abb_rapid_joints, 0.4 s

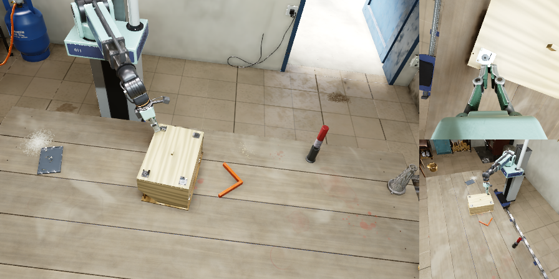R joints -34 86 51 51 17 -74 -81, 521 391 172, 1 35 -94, 93 35 14, 6. Torso joints 695. Base. Camera 1567 637 1339, -66 -1 -75, -10 99 8
MoveAbsJ [-33.7,86.0,51.2,51.2,17.1,-74.4,-81.1], vmax, fine, tool0;
g_MoveTo 5.8;
Set_torso [695.0];
Set_base [0.0,0.0,0.0];

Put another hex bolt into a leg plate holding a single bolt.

g_MoveTo 16.0;
